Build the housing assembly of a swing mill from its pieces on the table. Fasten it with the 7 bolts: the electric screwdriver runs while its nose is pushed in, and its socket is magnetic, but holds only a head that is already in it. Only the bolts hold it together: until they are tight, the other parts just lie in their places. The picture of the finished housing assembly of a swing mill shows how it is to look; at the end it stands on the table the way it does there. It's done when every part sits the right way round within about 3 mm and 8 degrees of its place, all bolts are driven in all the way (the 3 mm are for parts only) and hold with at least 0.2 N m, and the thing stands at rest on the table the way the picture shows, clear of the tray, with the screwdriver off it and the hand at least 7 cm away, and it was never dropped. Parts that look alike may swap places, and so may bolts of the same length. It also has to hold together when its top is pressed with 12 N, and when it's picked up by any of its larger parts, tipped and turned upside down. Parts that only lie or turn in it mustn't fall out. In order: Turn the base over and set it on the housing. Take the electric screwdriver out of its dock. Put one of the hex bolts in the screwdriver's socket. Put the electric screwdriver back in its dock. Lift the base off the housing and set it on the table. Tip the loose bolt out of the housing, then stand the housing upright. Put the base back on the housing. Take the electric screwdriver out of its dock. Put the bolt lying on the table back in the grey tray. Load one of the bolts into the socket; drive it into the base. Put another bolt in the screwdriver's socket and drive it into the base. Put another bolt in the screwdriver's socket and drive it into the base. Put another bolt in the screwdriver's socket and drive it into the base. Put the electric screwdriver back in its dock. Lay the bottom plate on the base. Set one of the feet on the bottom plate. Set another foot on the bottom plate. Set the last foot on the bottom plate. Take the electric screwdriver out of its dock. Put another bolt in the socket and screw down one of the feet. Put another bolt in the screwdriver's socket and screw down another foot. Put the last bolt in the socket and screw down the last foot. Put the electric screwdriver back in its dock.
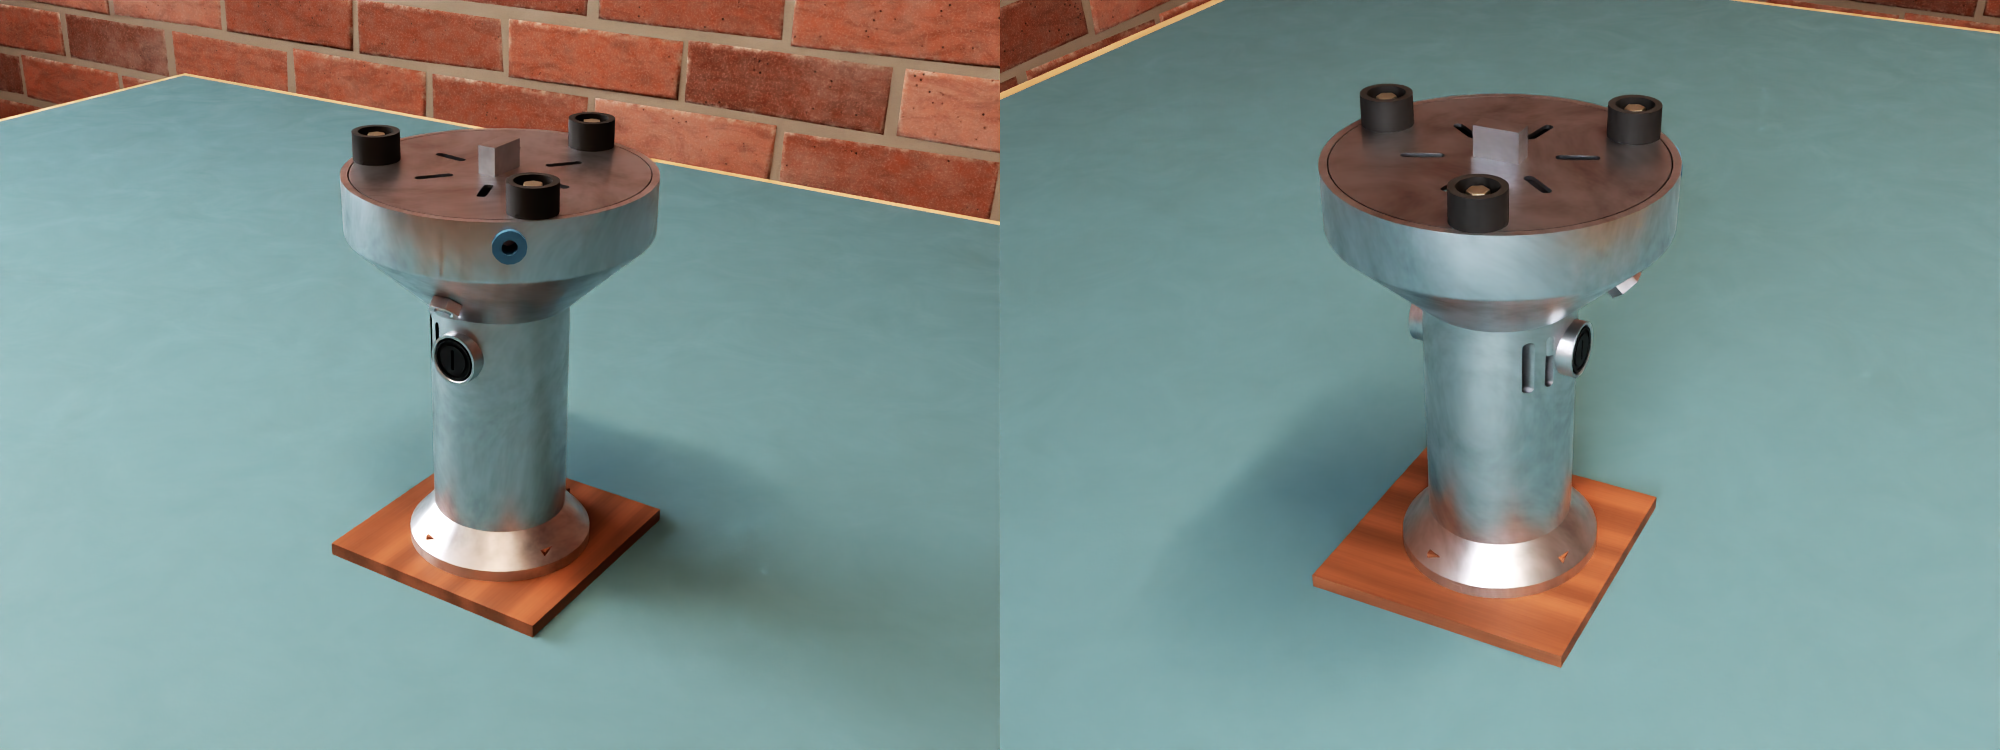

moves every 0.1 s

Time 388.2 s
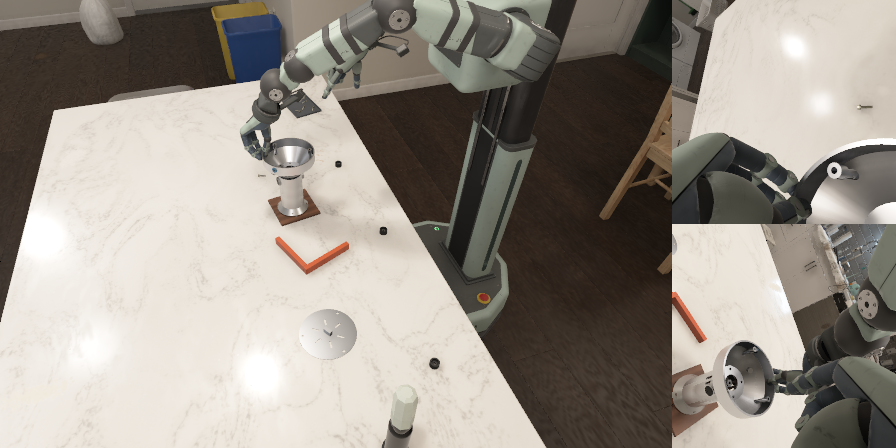C545 R502639502482598510423493437061t513489603i513589604m505537563r492534555e520552562 L454672484515597482588479457000t515463603i518453605m502460606r491465600e529582475

hold
Li499520489m502508495
Lt497473483i499522489m501512493
Lm500514491
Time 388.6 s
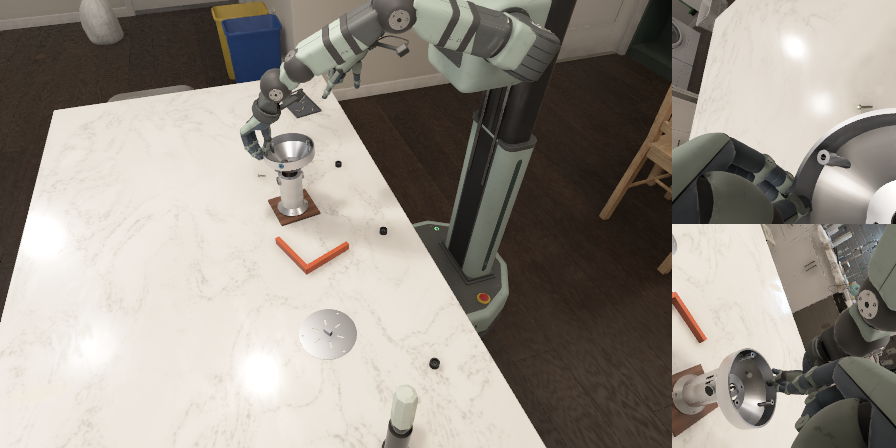C545 R502639502482598510423493437061t513489603i513589604m505537563r492534555e520552562 L454672484515597482588479457000t517463603i518453605m505460606r491465600e529582475

Li498520490m500515490
Li498519491m501510494
Li497517491m501508495
Lm501506497
